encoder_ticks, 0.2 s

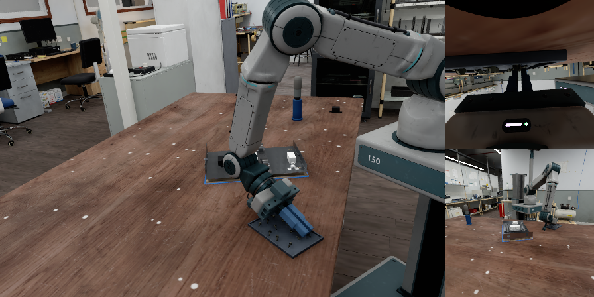R joints 18 64 -17 106 55 81 0, 415 -54 17, -16 87 -47, -98 -18 0, 7. Torso joints 523. Base. Camera 864 394 497, -45 -80 -40, -85 52 -7
2258,2776,1856,3255,2676,2965,2049,7,523,0,0,2048

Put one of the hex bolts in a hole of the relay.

2258,2775,1856,3256,2676,2965,2049,4,523,0,0,2048
